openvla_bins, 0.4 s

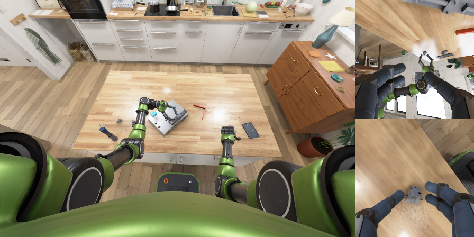R 398 192 971, 13 67 73, -58 65 -49, 35, tips 0 -26 146, 12 25 147, -12 25 147. L -26 -17 904, 74 62 26, 55 -78 29, 32, tips 0 25 145, 12 -24 147, -12 -24 147. Base. Camera 978, 0 -50 -87

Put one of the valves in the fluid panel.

129 134 135 126 127 130 71 128 128 128 128 128 128 128 128 128 128 128 128 128 128 128 65 128 128 128 128 128 128 128 128 128 128 128 128
